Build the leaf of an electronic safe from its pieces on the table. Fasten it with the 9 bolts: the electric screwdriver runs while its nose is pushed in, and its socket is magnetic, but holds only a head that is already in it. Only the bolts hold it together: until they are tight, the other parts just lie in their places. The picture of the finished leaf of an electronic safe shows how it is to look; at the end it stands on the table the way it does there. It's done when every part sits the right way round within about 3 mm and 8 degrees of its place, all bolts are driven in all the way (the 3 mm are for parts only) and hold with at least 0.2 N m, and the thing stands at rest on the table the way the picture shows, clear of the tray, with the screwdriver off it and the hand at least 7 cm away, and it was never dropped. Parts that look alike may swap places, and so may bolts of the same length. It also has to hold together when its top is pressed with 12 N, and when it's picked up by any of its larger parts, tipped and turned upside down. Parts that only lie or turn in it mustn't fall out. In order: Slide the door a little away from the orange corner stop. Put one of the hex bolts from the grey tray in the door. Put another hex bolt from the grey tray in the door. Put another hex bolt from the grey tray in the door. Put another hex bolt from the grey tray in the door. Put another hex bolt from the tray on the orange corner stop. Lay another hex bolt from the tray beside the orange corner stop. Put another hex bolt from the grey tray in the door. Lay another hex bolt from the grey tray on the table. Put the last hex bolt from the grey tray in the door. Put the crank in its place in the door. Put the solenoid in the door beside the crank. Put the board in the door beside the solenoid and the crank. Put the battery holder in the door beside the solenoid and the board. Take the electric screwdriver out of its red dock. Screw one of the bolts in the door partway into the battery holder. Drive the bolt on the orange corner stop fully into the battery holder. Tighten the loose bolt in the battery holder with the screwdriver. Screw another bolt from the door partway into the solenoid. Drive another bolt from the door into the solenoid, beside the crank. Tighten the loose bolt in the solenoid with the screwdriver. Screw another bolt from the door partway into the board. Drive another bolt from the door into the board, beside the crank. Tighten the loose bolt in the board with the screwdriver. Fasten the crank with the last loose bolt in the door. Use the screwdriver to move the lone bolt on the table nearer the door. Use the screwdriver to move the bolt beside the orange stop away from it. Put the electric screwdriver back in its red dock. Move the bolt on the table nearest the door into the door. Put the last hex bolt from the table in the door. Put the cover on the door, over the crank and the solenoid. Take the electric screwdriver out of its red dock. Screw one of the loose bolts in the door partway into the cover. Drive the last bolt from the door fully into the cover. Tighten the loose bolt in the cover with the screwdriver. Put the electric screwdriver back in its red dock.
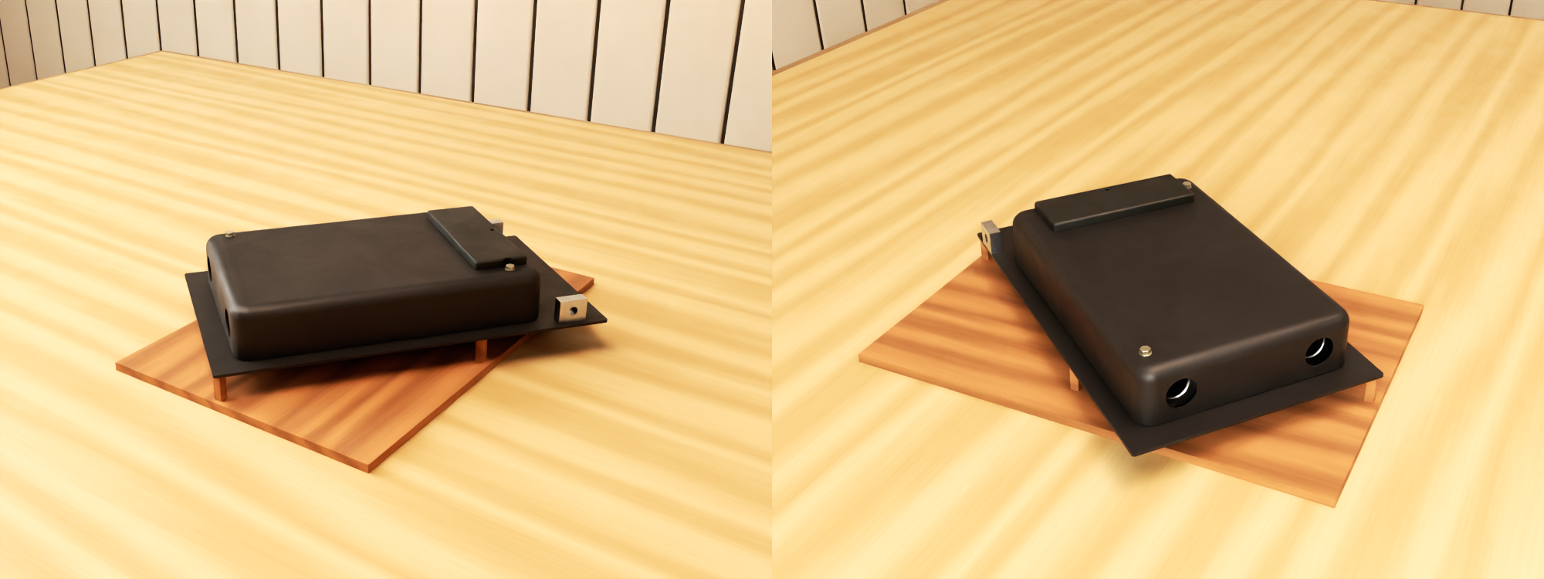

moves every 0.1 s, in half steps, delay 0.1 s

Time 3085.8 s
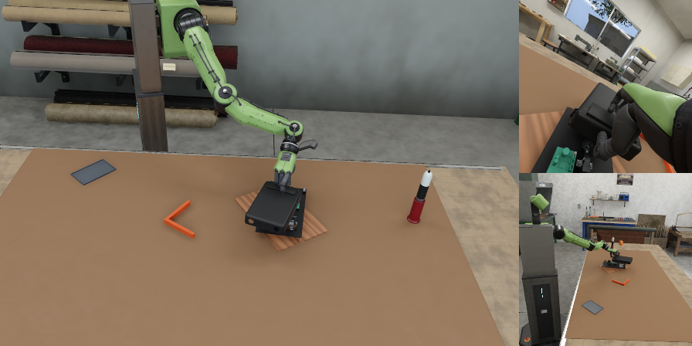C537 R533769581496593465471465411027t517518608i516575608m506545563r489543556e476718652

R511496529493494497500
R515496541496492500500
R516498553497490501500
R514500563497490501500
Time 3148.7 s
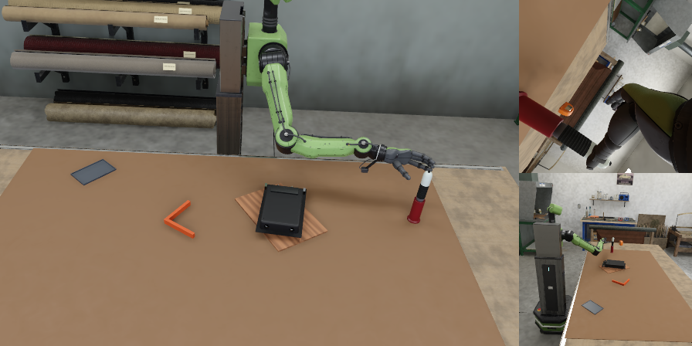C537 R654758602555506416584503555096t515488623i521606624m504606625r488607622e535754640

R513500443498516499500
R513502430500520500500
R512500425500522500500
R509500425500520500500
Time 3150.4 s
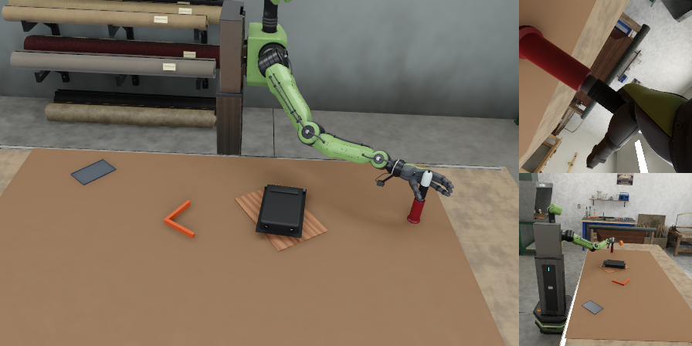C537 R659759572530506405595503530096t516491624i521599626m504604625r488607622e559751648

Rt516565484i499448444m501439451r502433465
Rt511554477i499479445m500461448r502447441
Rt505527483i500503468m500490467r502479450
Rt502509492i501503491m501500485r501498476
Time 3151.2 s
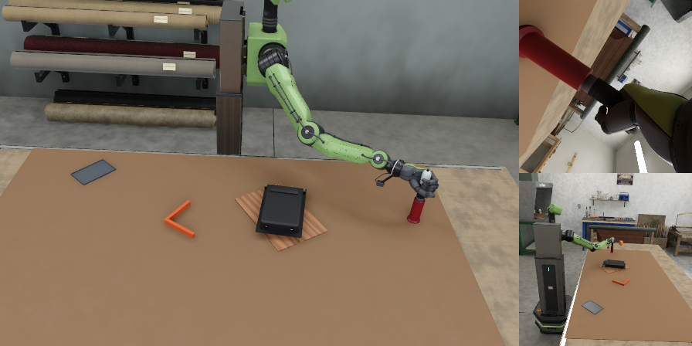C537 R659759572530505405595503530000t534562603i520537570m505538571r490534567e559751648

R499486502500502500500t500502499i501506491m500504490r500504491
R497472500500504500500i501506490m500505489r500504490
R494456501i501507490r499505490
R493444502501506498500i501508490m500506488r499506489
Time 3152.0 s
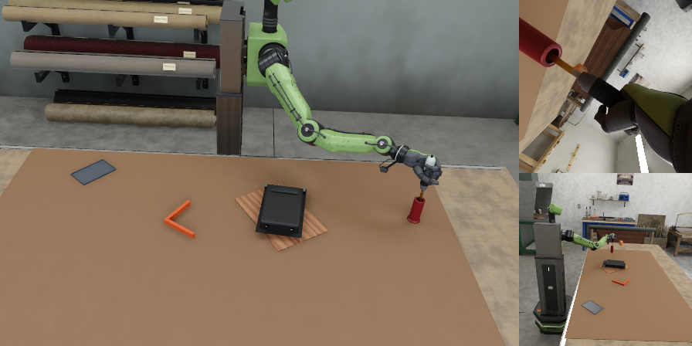C537 R658740571522505403597504522000t535562603i520536568m506537569r490533563e559746645

R497420503501510498500i501509491
R497434503503508500500m500508487r500508490
R497464503
hold
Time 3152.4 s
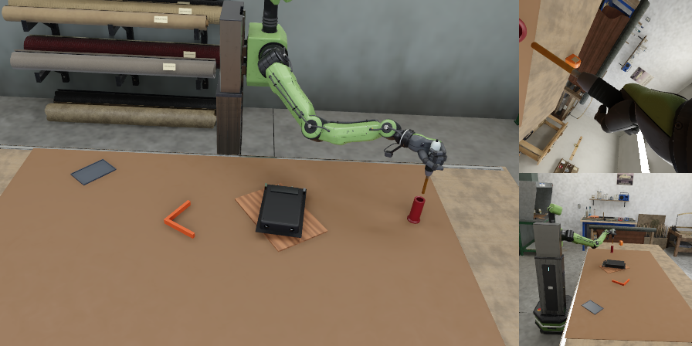C537 R657727571517505402598503517000t535562603i520536568m506537569r491533563e562742645

R499500502500500500500
hold
hold
hold
hold
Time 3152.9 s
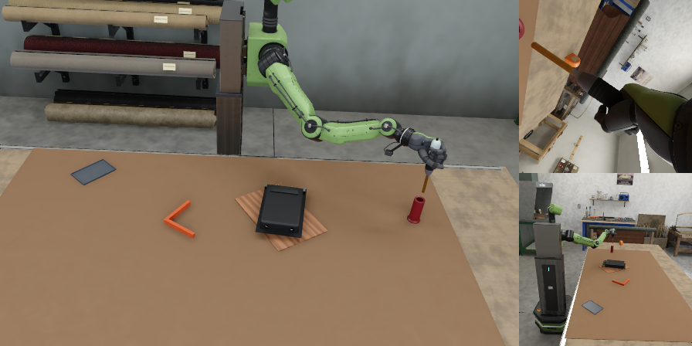C537 R657727571517505402598503517000t535562603i520536568m505537569r491533563e562742645

hold
hold
Rm499508487r499508490
hold
hold
Ri501509492
Rm500508487
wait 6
Rm501508487
hold
hold
hold
hold
hold
Ri500509492
hold
Rt499503499m500508487
hold
hold
hold
hold
hold
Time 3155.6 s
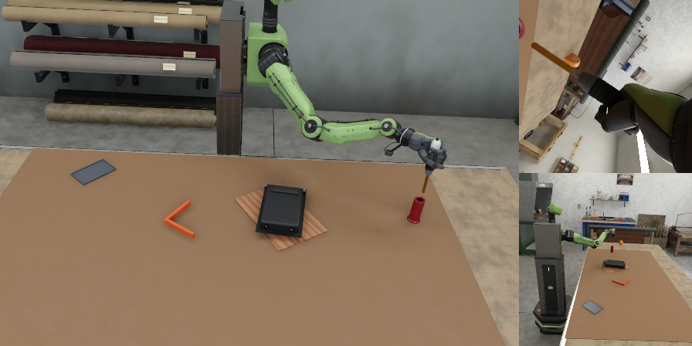C537 R657727571517505402598503517000t535563603i519537569m506536568r491533563e562742645

Ri501509491
hold
Rr500508490
Rm499509487
hold
hold
Rm500509488
hold
Ri502509491
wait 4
Rm500509489r499508490
hold
hold
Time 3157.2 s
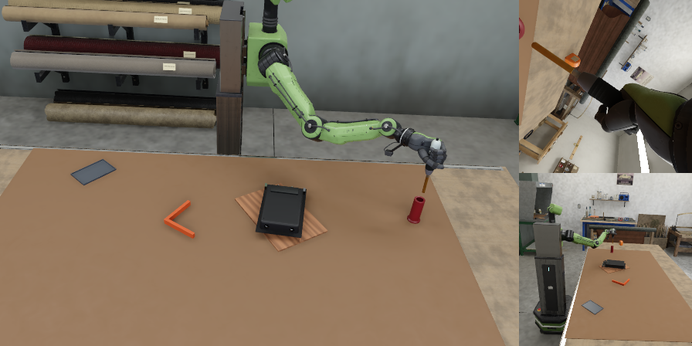C537 R657727571517505402598503517000t535563603i520537569m505536568r491533564e562742645

Ri501508491
hold
hold
Ri500508491
hold
hold
Rr499507489
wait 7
Ri501508490m500509489
hold
hold
hold
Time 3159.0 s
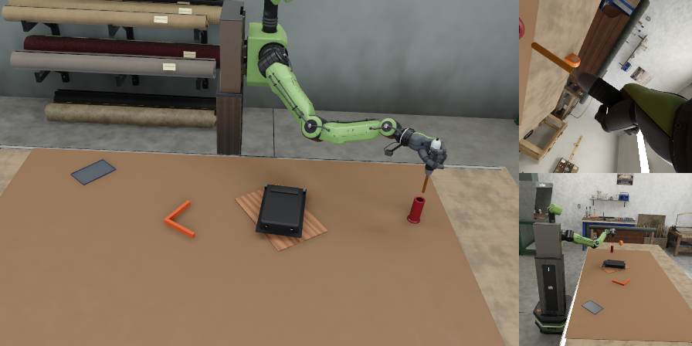C537 R657727571517505402598503517000t535563603i520537568m505536568r490533563e562742645

Rm500509489
hold
Rr500508490
hold
Ri501509491
R500490503
R503466503500502500500
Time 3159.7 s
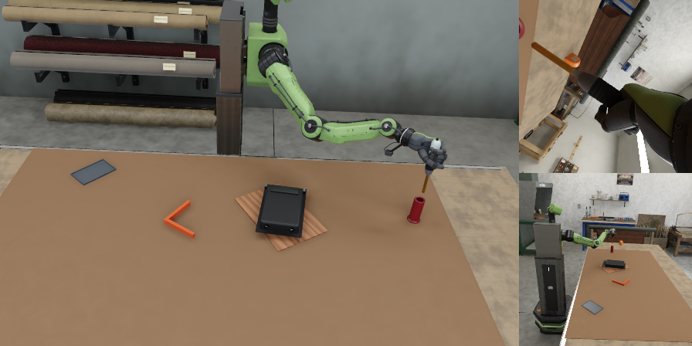C537 R657727571517505402598503517000t535563603i520537568m505537569r491533563e562742645

R506438505500504500500
R509416508500504497500
R511408514502502494500
R523408532506498489500
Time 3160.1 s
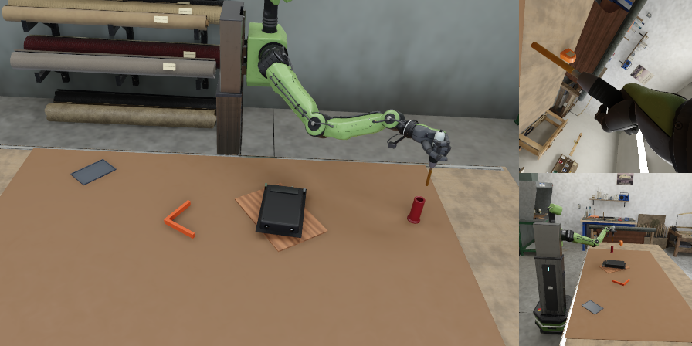C537 R658714571514504401599502514000t535563603i520537568m505537569r491533563e568736646

R535414552509494486500
R548428568511488480500m500508488
R555442576511486478500
R556448577512484476500
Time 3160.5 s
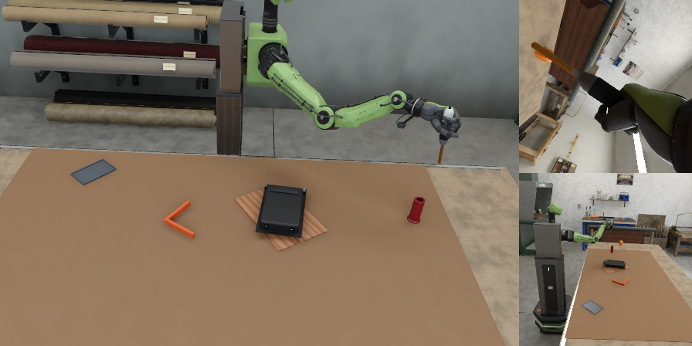C537 R664699580519507402598492518000t535563603i520537568m505537569r491533563e575732650

R553444577513484477500
R550438577512484479500
R545436578511484478500i502509491m500508487
R538434580511484478500
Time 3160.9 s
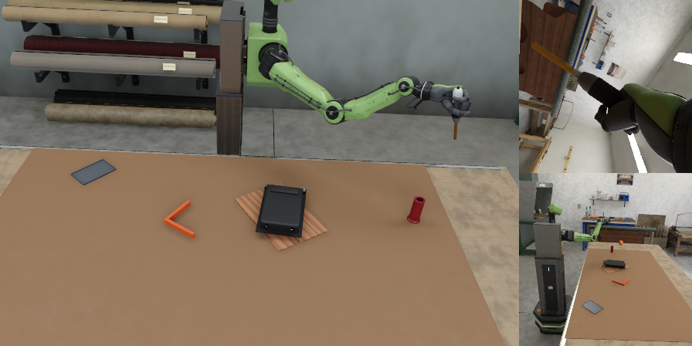C537 R677687598533511406592473529000t535563603i520537568m505537569r491533563e585727659

R534434582511484480500
R533430583511484480500
R529428585508484481500r499508490
R523424583508484481500
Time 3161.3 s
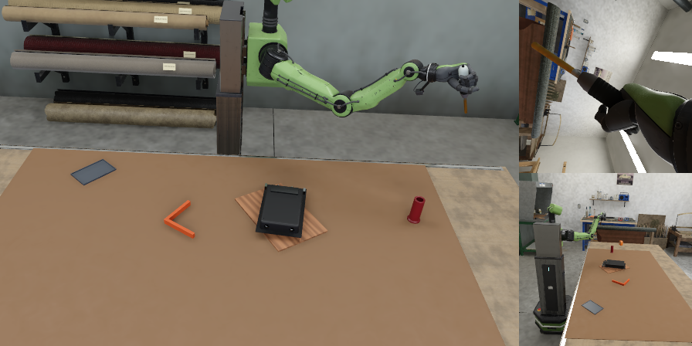C537 R685673614545512411583458536000t535563603i520537568m506536568r491533563e592723667

R518424582510484482500i501508491m500509489
R514422581510484482500
R510424583508484481500
R507426586509482479500
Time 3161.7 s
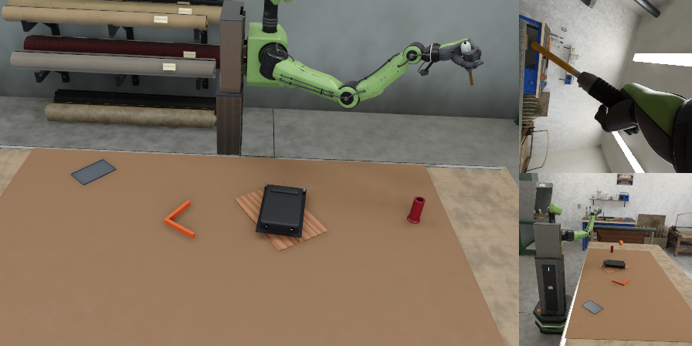C537 R689660629555511417574447542000t535563603i520537568m506536568r491533563e596718673

R509432590509482479500
R509446593509480479500i500509491
R508462597511478478500
R506478600512476476500
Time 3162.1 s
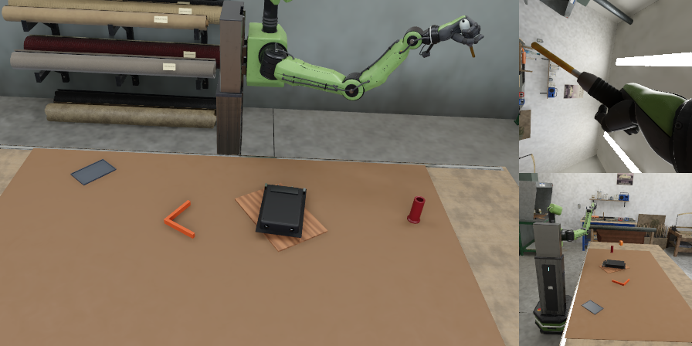C537 R691646648566506425559434547000t535563603i520537568m506536568r491533563e600714681

R503494603510476475500
R497510601513474475500
R491526596515472476500m500510490
R486538587516472477500
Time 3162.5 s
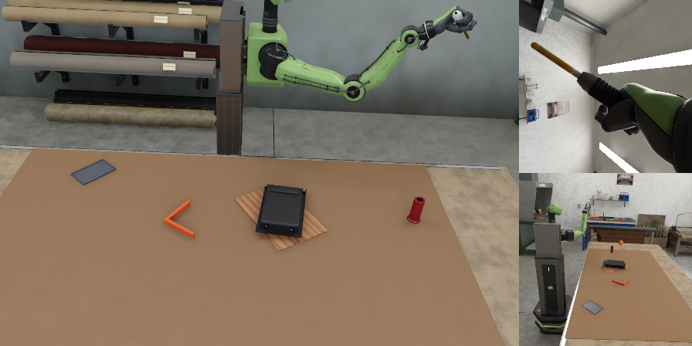C537 R692644669579499438538422550000t535563603i519537568m505536568r491533563e601721689

R481548583516472477500i501508491
R476556576518472478500
R470560571518472478500
R465560565519472480500
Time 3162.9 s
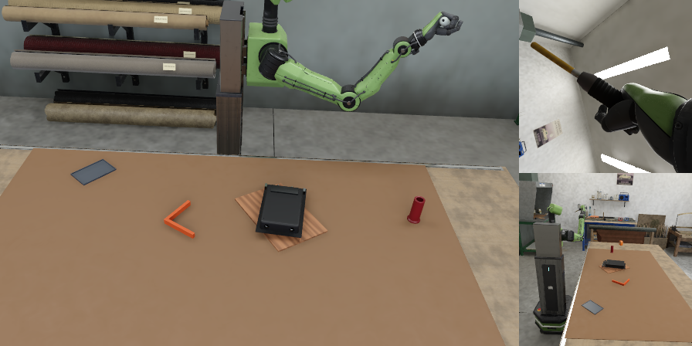C537 R689652687589491455514412546000t535563603i520537569m505536568r491533563e599737696

R459560560520472482500
R452558559520470482500
R443556557521470481500i502508491
R437552552521472481500
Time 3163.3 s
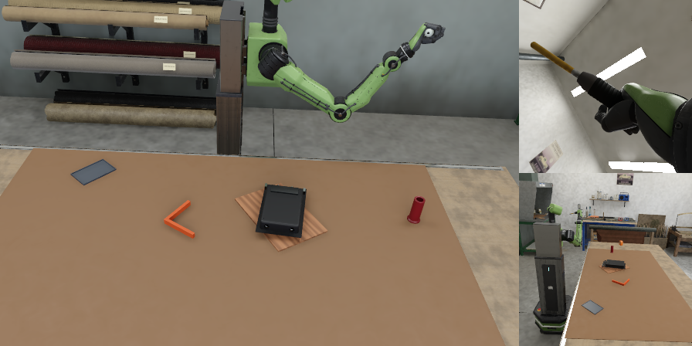C537 R679666703595481475490406533000t535563603i520537569m505536568r491533563e589757703

R432550545521472484500
R426548540521472484500
R424546533521472484500r499507489
R427540526520476485500
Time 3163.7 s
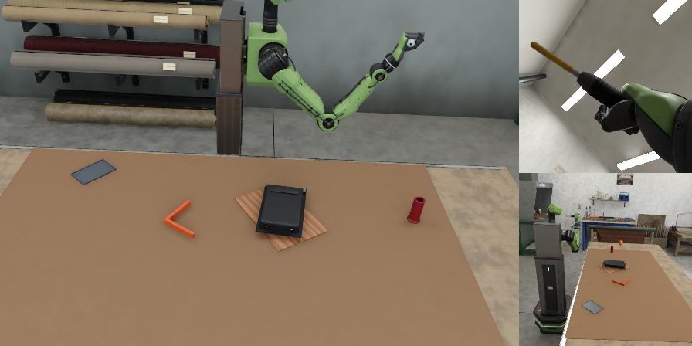C537 R666675711596473489475405517000t535563603i520537569m506536568r491533563e581768707

R441530519516480487500
R467514509509488492500i501508490
R490504502504496498500
hold
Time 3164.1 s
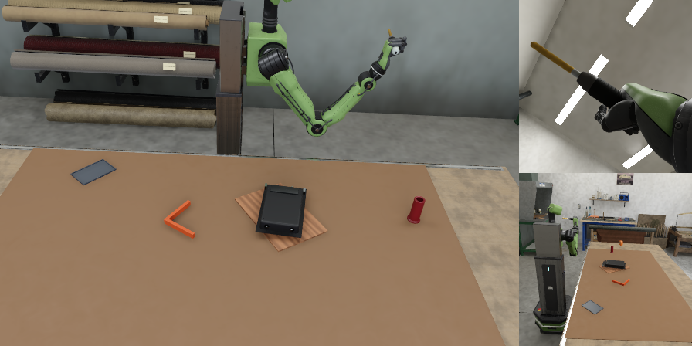C537 R654680715593464499464407503000t535563603i520537568m506536568r490533563e572777711

hold
hold
hold
Rr500508490
hold
Ri500508491
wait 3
